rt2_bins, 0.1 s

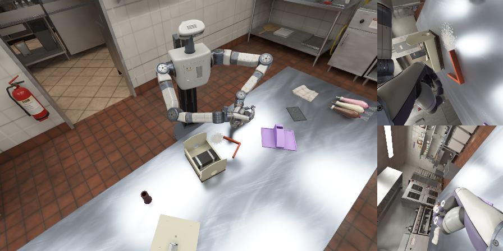R 623 192 288, -29 94 18, 92 32 -21, 0, tips 17 34 122, 22 42 123, 5 34 118, -10 39 75, -21 38 73. L 585 139 96, 88 6 -48, -1 99 11, 0, tips 17 -39 106, 19 -50 107, 7 -44 71, -10 -41 62, -21 -40 57. Base. Camera 1259 -408 1075, -64 18 -75, 34 94 -7

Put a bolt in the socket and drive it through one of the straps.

0 128 128 128 128 128 128 255 128 128 128 128 128 128 128 128 128 128 128 128 128 128 128 128 128 128 128 128 128 255 128 128 128 128 128 128 128 128 128 128 128 128 128 128 128 128 128 128
